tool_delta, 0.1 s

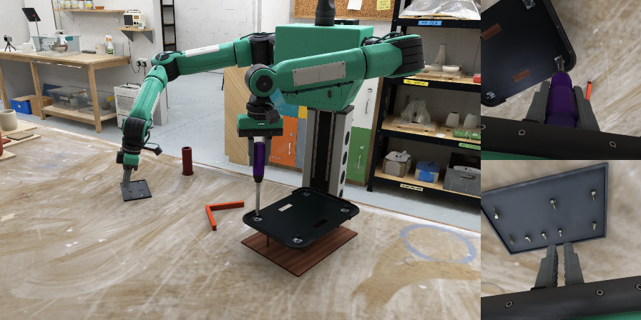R -408 610 1257, -24 97 -9, 33 -1 -94, 9. L 51 386 938, 0 100 0, -99 0 -11, 29. Base. Camera 650, 0 38 92, 100 -1 0

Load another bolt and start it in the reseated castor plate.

R502501504500500500501 L500499503500500500490 B500500500
